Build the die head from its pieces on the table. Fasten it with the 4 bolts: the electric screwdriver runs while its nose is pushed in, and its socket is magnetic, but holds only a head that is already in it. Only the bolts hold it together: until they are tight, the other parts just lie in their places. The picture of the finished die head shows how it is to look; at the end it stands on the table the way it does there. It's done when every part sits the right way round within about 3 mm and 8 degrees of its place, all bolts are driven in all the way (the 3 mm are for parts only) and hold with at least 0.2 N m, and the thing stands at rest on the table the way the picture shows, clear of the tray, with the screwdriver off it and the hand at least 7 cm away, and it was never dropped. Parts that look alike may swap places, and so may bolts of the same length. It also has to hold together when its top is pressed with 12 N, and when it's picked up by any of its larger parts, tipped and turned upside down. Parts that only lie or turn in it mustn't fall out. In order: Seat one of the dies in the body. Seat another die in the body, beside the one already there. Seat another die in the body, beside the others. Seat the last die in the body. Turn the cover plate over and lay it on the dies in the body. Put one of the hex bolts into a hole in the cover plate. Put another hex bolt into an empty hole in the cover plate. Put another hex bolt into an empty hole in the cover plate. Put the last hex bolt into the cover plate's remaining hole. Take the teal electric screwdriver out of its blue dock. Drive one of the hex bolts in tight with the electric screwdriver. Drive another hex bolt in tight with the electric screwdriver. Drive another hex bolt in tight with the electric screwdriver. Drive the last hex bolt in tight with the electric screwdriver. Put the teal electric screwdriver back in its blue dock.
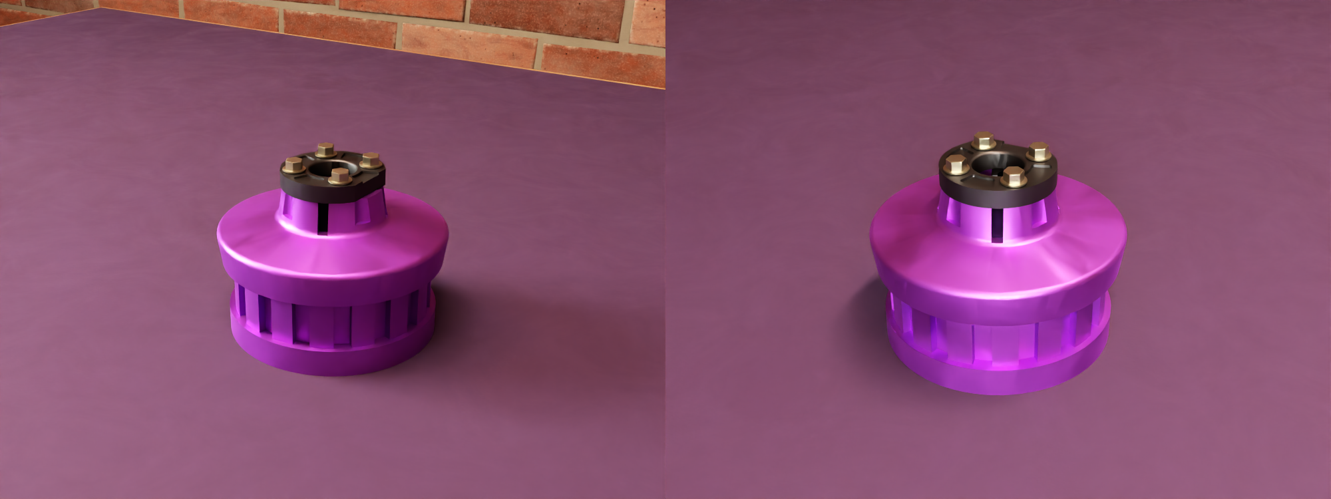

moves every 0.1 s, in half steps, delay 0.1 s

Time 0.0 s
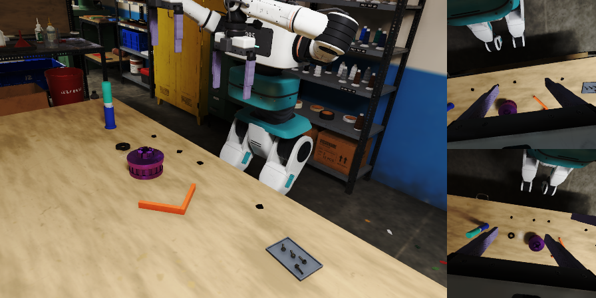C527 R453557541501600500569500428128e435511610 L511580506501600500570500428128e572526462

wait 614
R501500497 L502500499 B503500507
R507500486500496500500 L510500494500496500500 B509500523
R515500468500490500500 L526500485500490500500 B515501540
R522502457500488500500 L536502481500488500500 B519501550
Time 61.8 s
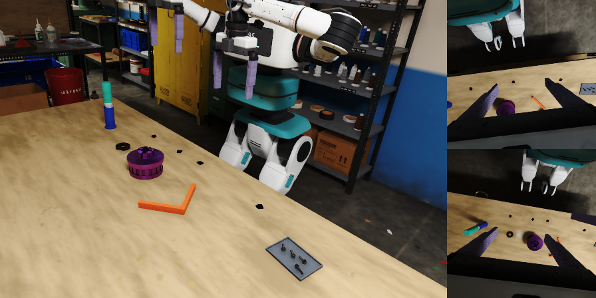C527 R455556533501600500574499433128e433511596 L514580502501600500575500434128e581526461

R520502464500490500500 L532502487500490500500 B519501551
R509500486 B516500543
R495500509500502500500 L493498503500502500500 B510500527
R479500528500508500500 L473498509500508500500
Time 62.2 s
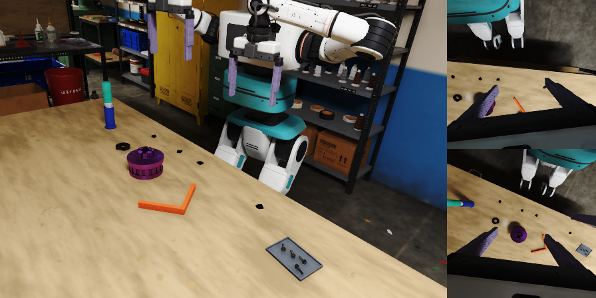C527 R463557508501600501586500449128e430511572 L527581490500600500586500450128e596527460

R472498537498512501500 L463498510500512500500
R477498533498510501500 L468498511500510500500
R488500518500506500500 L483500505500506500500
R495500504 L494502500
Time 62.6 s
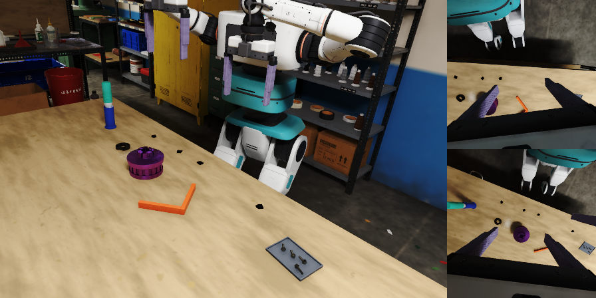C527 R458557514500600500582500443128e426512578 L521580492500600501583500444128e589526460

hold
hold
hold
hold
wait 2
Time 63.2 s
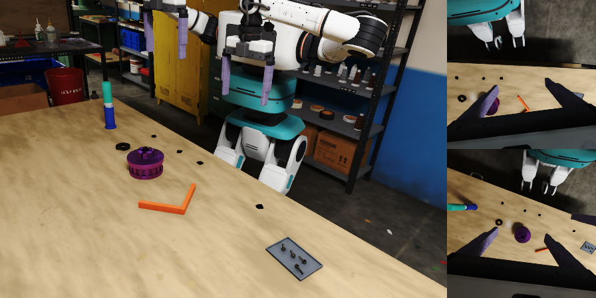C527 R458556514500600500582500443128e426512578 L520580492500600501583500444128e589526460

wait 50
L497500499
L496502495499500503500
L492506490497498503500
L485510484494496507500
L479512480493496509500
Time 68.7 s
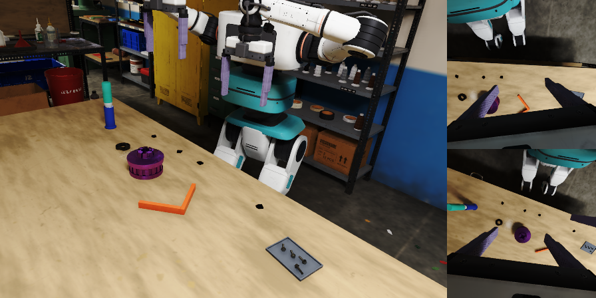C527 R458556514500600500582500443128e426512578 L519581490498600499583501444128e589527460

L475512476492496512500
L472514468491496514500
L467516461488496518500
L464516458486496519500
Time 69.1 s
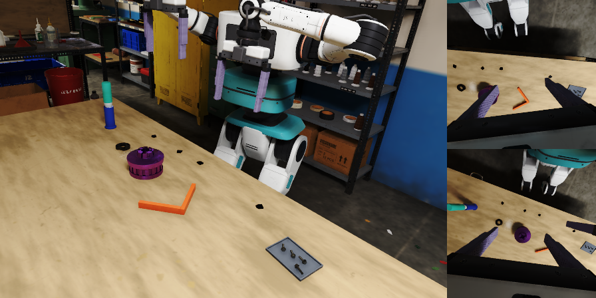C527 R458556514500600500582500443128e426512578 L513584484489599492585505447128e591530459

L460514454485496521500
L457512451483496522500
L455510447480496525500
L454506445478498526500
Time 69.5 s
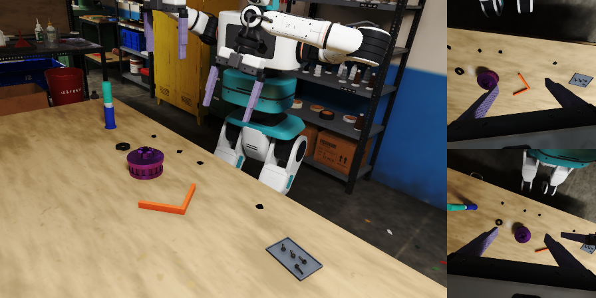C527 R458556514500600500582500443128e426512578 L504588473474594479585513448128e593533459

L454502445478502526500e517514500
L452496446475504529500
L454490450473506530500
L454486456473508530500
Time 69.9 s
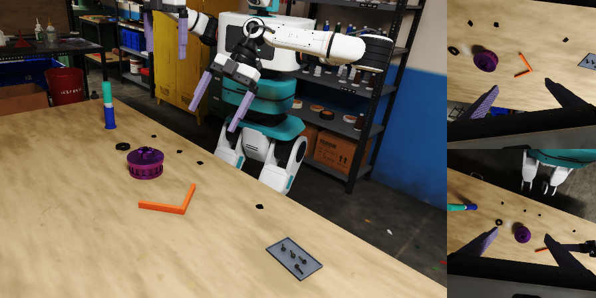C527 R457557514500600500582500442128e426513578 L493588461454581464580520444128e596538458

L457484461473512530500e521520498
L458480470471514529500
L460476481469518530500
L463476493470522527500e525526503
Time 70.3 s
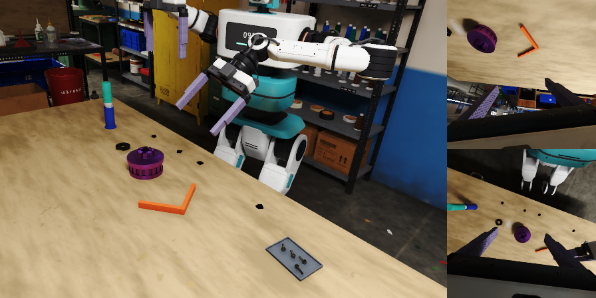C527 R458556514500600500582500443128e426511578 L484584453435560454569524432128e600543458

L466472507469526525500
L467466520465530525500e523520504
L465458536460538523500
L462446550450548520500
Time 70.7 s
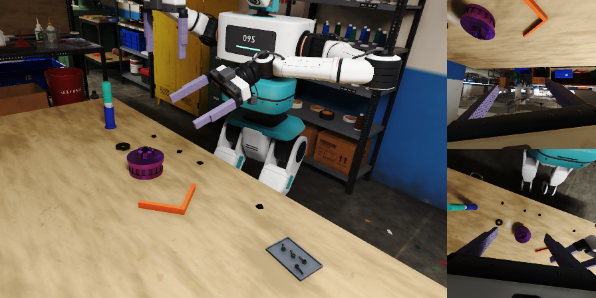C527 R458557514500600500582500442128e427513578 L476577456416534459548515414128e605547459

L460438561436554517500
L465440568426556515500
L474452571420556510500
L489472569418554505500
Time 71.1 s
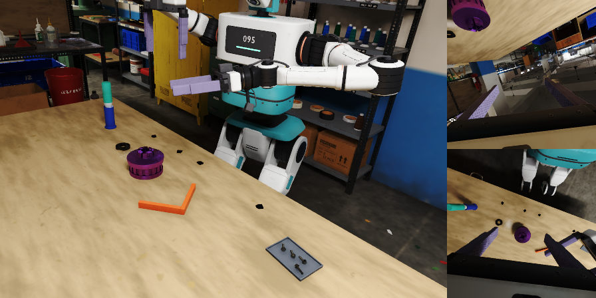C527 R458556514500600500582500443128e427513578 L468565470401510487509470405128e608550460

L503496568417552503500
L514520561416552501500
L524544549417550497500
L534562536417548492500
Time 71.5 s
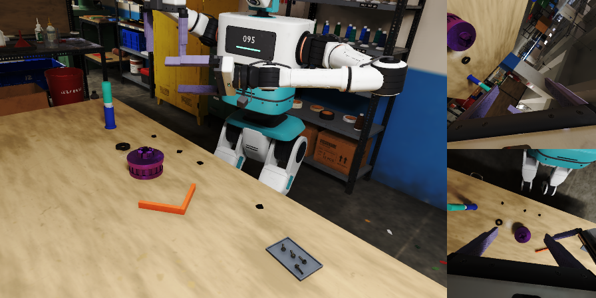C527 R458556514500600500582500443128e427513578 L470567482403512521478418447128e609550460

L543578522420546489500e505504502
Re496492501 L551590503426544487500
L558596483431542483500e505506502
Re492490501 L565596470433542477500
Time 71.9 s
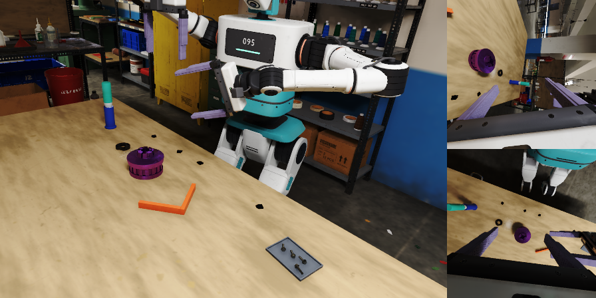C527 R458557514500600500582500443128e427513578 L479582485414536537463407505128e611550461

L573598456438538473500e503506501
Re491492499 L576586444442536474500
L582584437449534471500e503510503
Re493492499 L585568432453532469500
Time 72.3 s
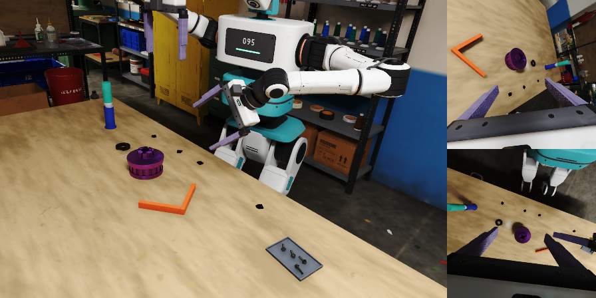C527 R457556514500600500582500443128e427513578 L497604473438571533459434563128e612551461

L588564428459528467500e503508501
Re492492501 L583546428464526469500
L583542432470522467500e501510502
Re493492499 L578526436473520470500
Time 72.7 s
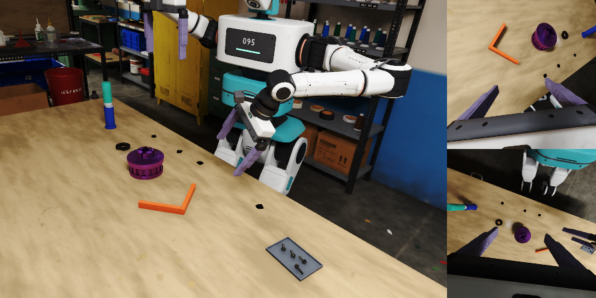C527 R458557514500600500582500443128e427513578 L514617459461590521463463585128e613551461

L575524444477516470500e501508502
Re494490500 L567512447481514473500
L560512457486512475500e501508502
Re491492499 L550502463488508481500
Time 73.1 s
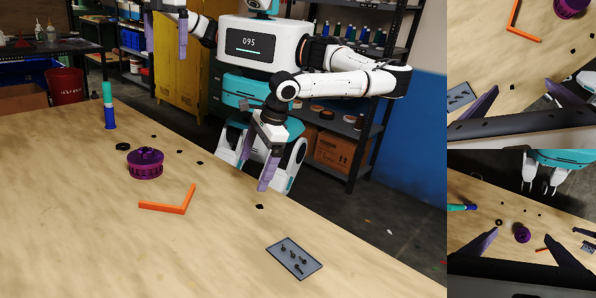C527 R457556514500600500582500443128e427512578 L532621444486599507471489595128e613551461

L543506474491506482500e501508502
L532502477492506486500
L523504487496504491500
L512498491
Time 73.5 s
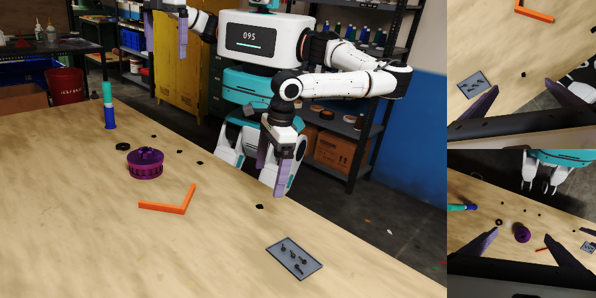C527 R458557514500600500582500442128e426512578 L540622439498600501475499597128e614552462

L506498498499500498500
L500500500
hold
hold
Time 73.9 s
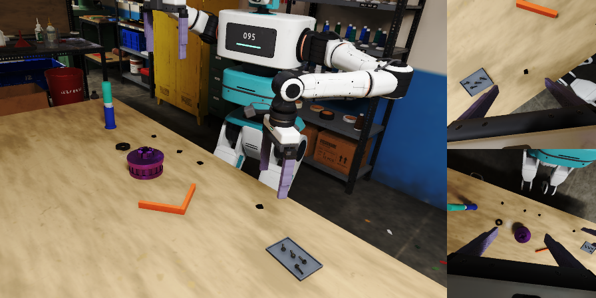C527 R458556514500600500582500442128e426512578 L541622438499600500475499597128e613552462

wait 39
L500494500500500500497
L501482502
L495482504498500501475
L488498507
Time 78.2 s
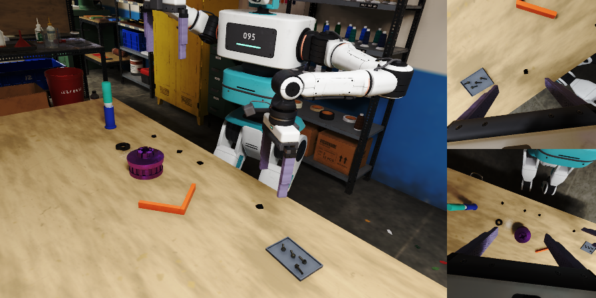C527 R458556514500600500582500443128e426512578 L541619438499600500475500597122e614551462

L480516510500502500465
L478534509
L478546509500500500470
L480550510
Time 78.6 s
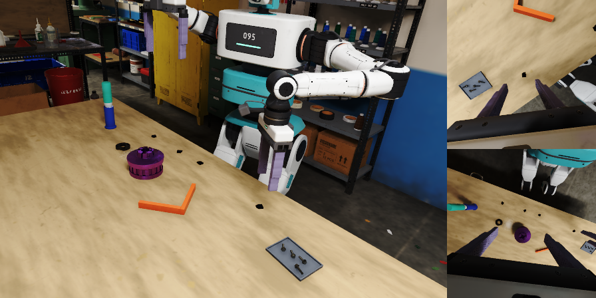C527 R457556514500600500582500443128e426512578 L537623440499600500476500597076e611553461

L482548509500500500487
L488544507
L493542505
L496536501
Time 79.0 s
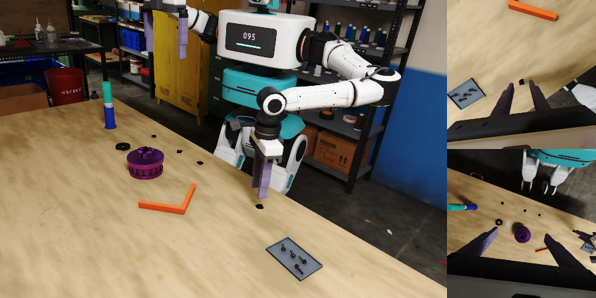C527 R457556514500600500582500443128e426512578 L534635442499600500476500597042e606558460

L498524501
L500510500
hold
hold
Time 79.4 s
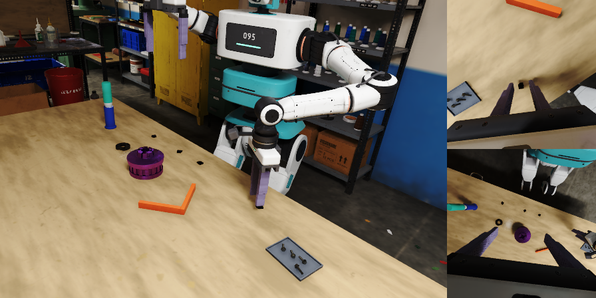C527 R458556514500600500582500443128e426512578 L533639442499600500476500597042e606559460

hold
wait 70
L500502500500500500488
L501510497
L503520497500502500486
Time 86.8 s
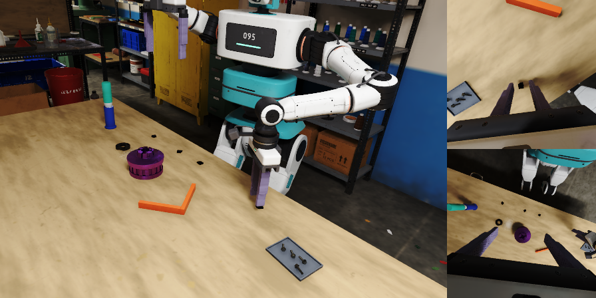C527 R458556514500600500582500443128e426512578 L533640442499600500476500597042e606560460

L503522497
L499518498
L500516500
L501516502
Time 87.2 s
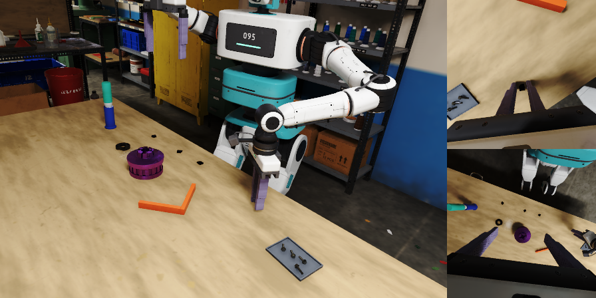C527 R458556514500600500582500443128e426512578 L534644442499600500476500597028e606561461

L500510500
hold
hold
L500500500500500500488
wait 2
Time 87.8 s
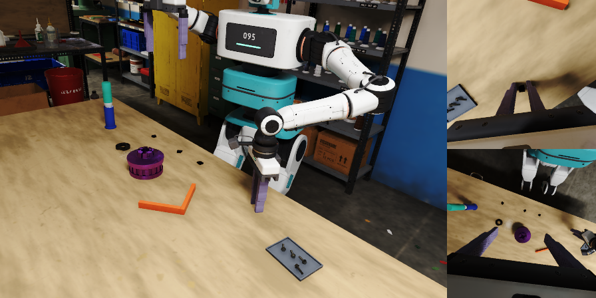C527 R458556514500600500582500443128e426512578 L534646442499600500476500597028e605562461

hold
L500500500500500500492
hold
hold
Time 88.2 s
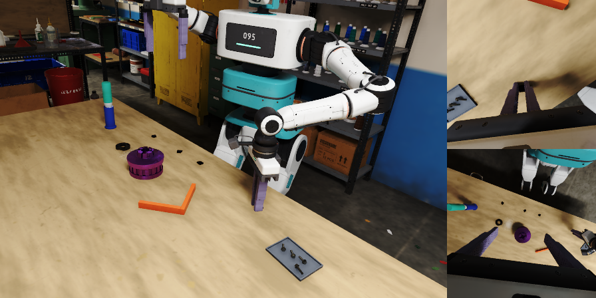C527 R458556514500600500582500443128e426512578 L534646442499600500476500597016e605562461

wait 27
R502502499500504500493 L500496500
R507506495500516500500e507486501 L499480503
R512510491500532500481e513476501 L494466507503498503500
R516514487500548500500 L484464515512494508500
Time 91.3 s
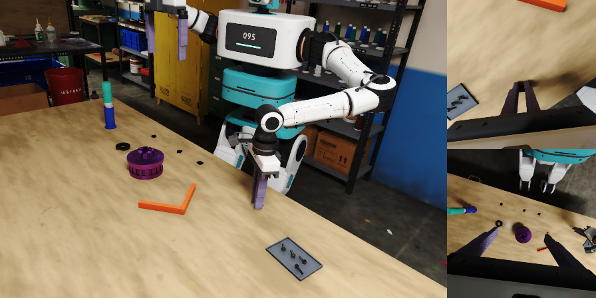C527 R459558513500600500574500432109e427509578 L533642442498600501476499597016e606560461

R520520481500558500487 L475468523520492512500
R522522480500564500500e514486486 L466474529526490516500
R525522481500568500486 L464476534529488519500
R525522481497568499500 L465478536529488519500
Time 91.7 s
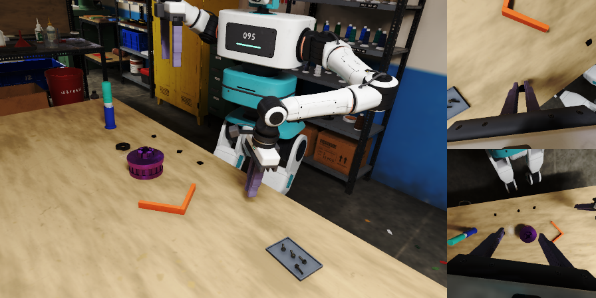C527 R463562510500600501539501408085e430507576 L527636447488598516471481594016e606560461

R522522480497568499486 L465478536529488519500
R523522482500570500500e520486486 L462476535528486521500
R525522481500570500487 L462476535528486521500
R525522481500568500500 L462474535530488520500
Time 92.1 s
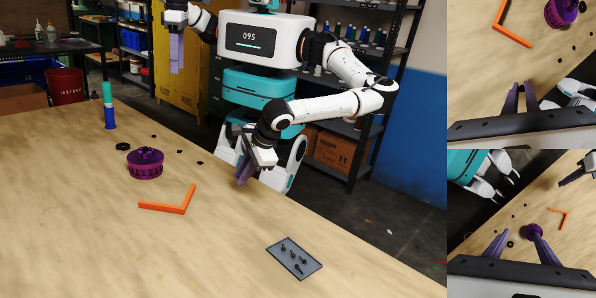C527 R469568506500600500480500402055e435504571 L518630456469588536466454582016e608563462

R521522483500568500488 L460476535529488519500e501510504
R523522482497570499500 L460476533529488519500
R524522480497570499490 L463474532529488519500
R522522480500570500500e527486483 L465472531530488520500
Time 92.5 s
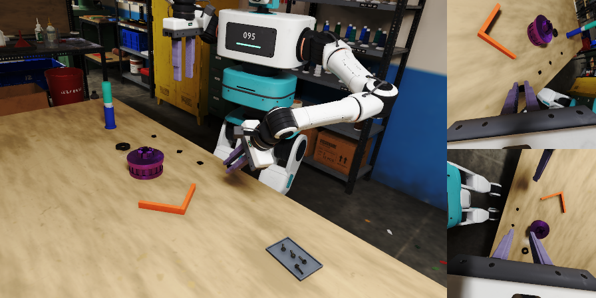C527 R475573502500600500433500426033e439501567 L510625464453572551467432566016e608567463

R522522480500568500493 L464472529528488521500
R522520480498568501500 L464470528528488521500
R522520480498570501495 L463470530529488519500
R525522481500570500500 L463470530529488519500
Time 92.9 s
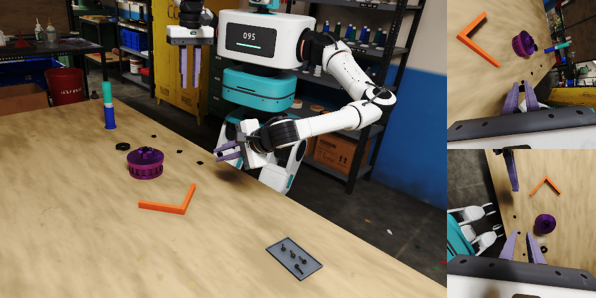C527 R480577497499600500404499471021e446499562 L501619471438552560474415546016e609572465

R525524481499568498500e534488482 L463470530530486520500
R525522481497568499500 L463470530530486520500
R523520482498568501500 L464470529529488519500
R523524482500568500500 L466472529527488519500
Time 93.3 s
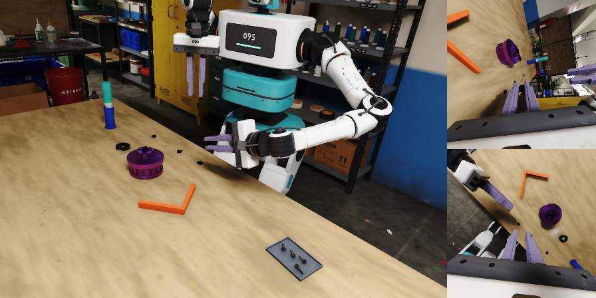C527 R486583493499600500403499524021e453496558 L493612477426528562484404524016e610579468

R521528483500562500500 L467472526527488519500
R514534488500544500500 L470474523526490517500
R510538492500526500500 L473478519521490515500
R503536497500512500500 L479484513515492511500
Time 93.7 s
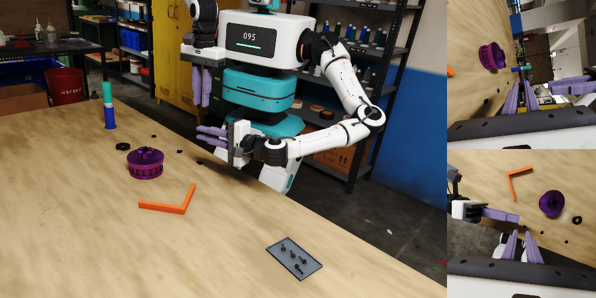C527 R489590490499600500417499556021e458497553 L486607483419506558496400504016e609587472

R502526499 L488490509511496506500
R500514500
R500504500
L500500500
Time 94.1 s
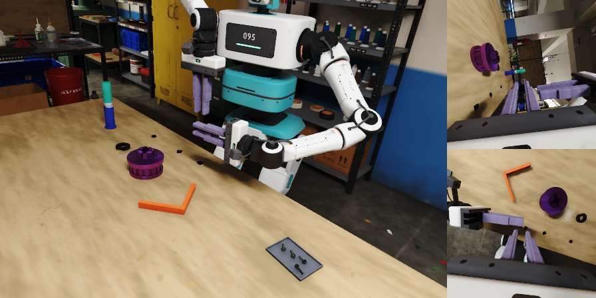C527 R489594490499600500418499557021e458499552 L485605484418500557499400499016e608589473

hold
hold
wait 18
R500510500500502500503
R499526498499502498500
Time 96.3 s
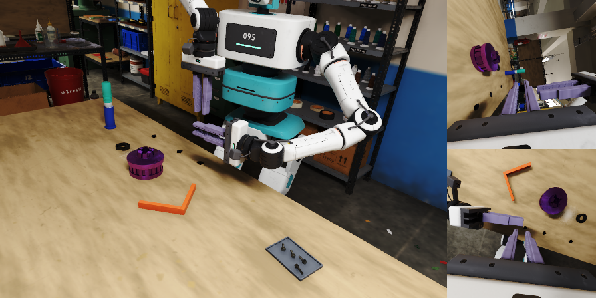C527 R489594490499600500418499558021e458499552 L485605484418501557499400499016e608589473

R501534497499500498496
R501532497
R499528498498500501490
R498524501
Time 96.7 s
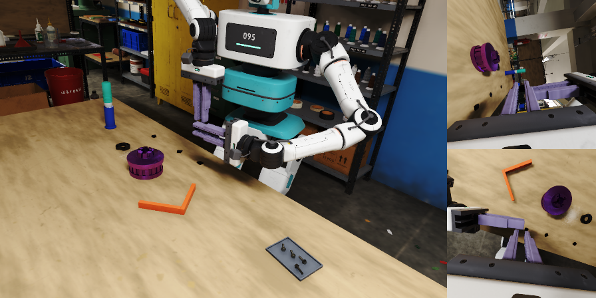C527 R490601489500600500418500558014e458502550 L485605484418501557499400499016e608589473

R498516501
R500506500
R500502500
hold
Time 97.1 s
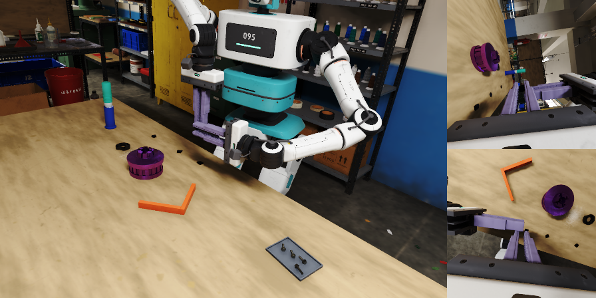C527 R489604489500600499418500558014e458502549 L485605484418501557499400499016e608589473

hold
R500498500500500500494
hold
hold
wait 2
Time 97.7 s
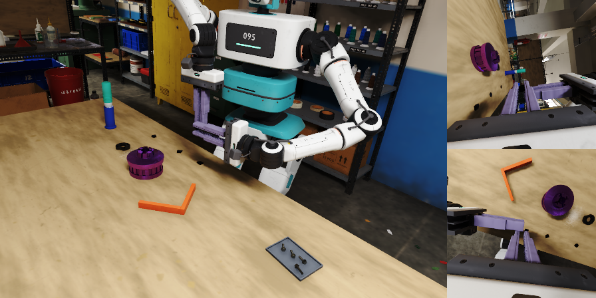C527 R489604489500600499418500558005e458502549 L485605484418501557499400499016e608589473

hold
R500500500500500500494
hold
hold
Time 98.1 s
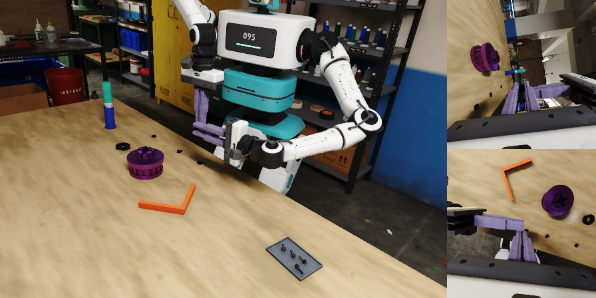C527 R489604489500600499418500558003e458502549 L485605484418501557499400499016e608589473

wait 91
L500500500500500500515
L500500500500500500512
hold
hold
hold
hold
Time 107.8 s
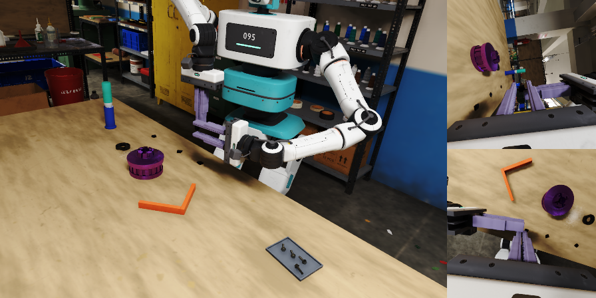C527 R489604489500600499418500558003e458502549 L485605484418501557499400499028e608589473

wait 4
L506500498
L516498491
L526498483501500502504
L530500477
R492502501500498500500 L530502477
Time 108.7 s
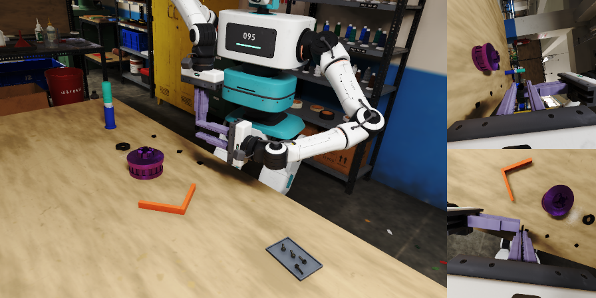C527 R489604489500600499418500558003e458502549 L488605482418500557499400499028e611588473

R475506503500494500500 L523500482
R457512506500488500500 L517502489497500497500
R442518506500484500500 L515502494491502495500
R429520505500480500500 L516500496484506491500
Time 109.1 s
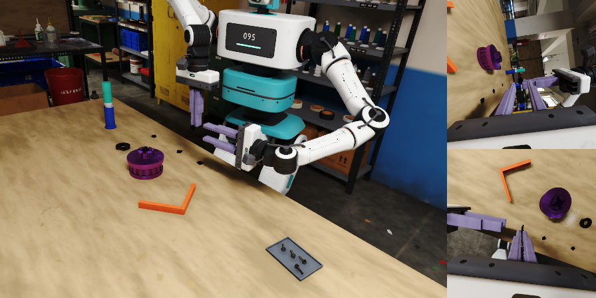C527 R484605490500600499416500554003e454504551 L493606478418501557499400500032e614587473

R418520505500478500500e445532520 L521502494478508487500
R412522505501476502500 L525502492474508483503
R412522505501476502500e444542522 L527500493471508481500
R418522505501476502500e445548524 L529500493469508482500
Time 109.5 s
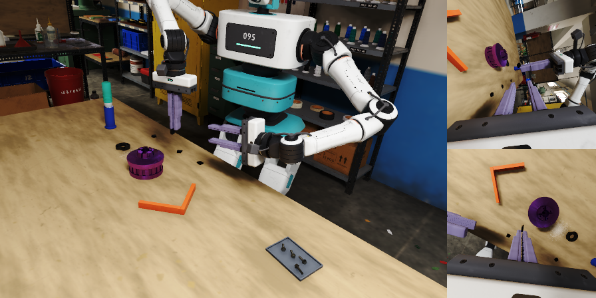C527 R464610491500600500407500536003e439513556 L499606476422521559488403519032e618577470

R424524504500480500500 L529500491469508482500
R439526503500484500500 L529500491471510481503
R460528501499490503500 L531500492471510481494
R480528499499494503500 L533500491469510482500
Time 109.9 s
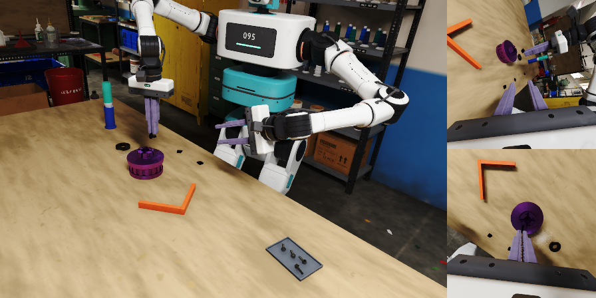C527 R449616492500600500403500523003e432520560 L505605474431545557477412542035e620568467

R491526499 L531502492468510480500
R497522499e493520499 L530502490468508480504
R500512500 L530500488469508482500
L530498488471510481500
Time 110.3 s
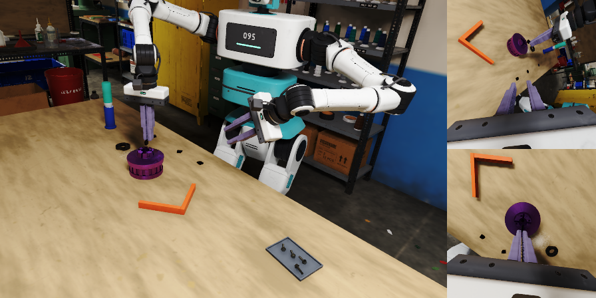C527 R447621492499600500402499521003e431524559 L512605472443567547469429563029e622561466

L532498487471510481500e497470493
L529498486472508483500
R500500500 L525496488474508484500
L522496491480506487500
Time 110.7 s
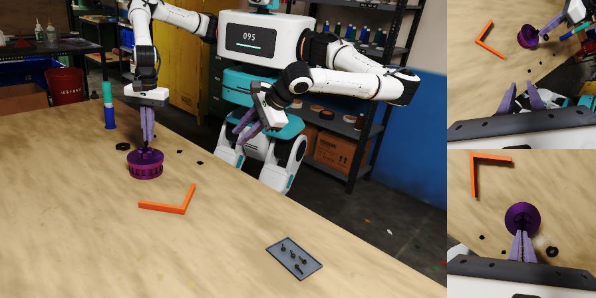C527 R447621492499600500402499521003e431524559 L518605469454582535465447578029e621557465

L515496494486504491500
L509498494491504493500
hold
hold
